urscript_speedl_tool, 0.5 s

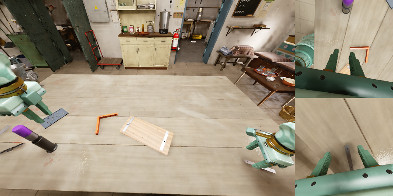R 472 490 143, 0 100 0, 36 0 93, 69. L -393 303 225, 1 100 0, 2 0 100, 28. Base. Camera 1337, 0 68 73, 100 0 0

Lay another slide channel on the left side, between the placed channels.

speedl(in_tool([-0.082, 0.008, -0.007, 0.00, 0.00, -0.01]), a=5) # right
rq_move(96) # right
speedl(in_tool([0.000, 0.000, 0.000, 0.00, 0.00, 0.00]), a=5) # left
rq_move(191) # left
set_base([0.000, 0.000, 0.000])
